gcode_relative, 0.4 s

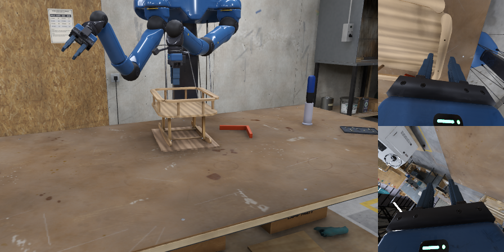R 600 -651 353, 62 -53 -58, 5 76 -65, 38. L 571 -226 219, 0 0 -100, -100 3 0, 38. Base. Camera 1967 -540 406, -93 25 -26, 26 97 0

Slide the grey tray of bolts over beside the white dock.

T2 G91 G1 X4.8 Y-3.0 Z20.6 A-0.9 B-1.0 C0.0 S38.3
